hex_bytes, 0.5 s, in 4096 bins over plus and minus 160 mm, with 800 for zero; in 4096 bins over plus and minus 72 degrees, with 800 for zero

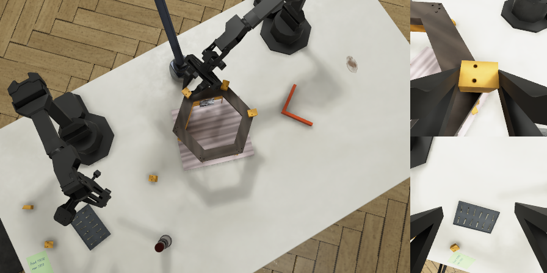R -344 1146 42, -1 100 -3, 87 -1 -50, 66. L -53 1204 389, -55 63 -54, -69 3 73, 31. Camera 1414, 0 98 19, 100 0 0

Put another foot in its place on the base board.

8008008008008008000007E2809824800800800987
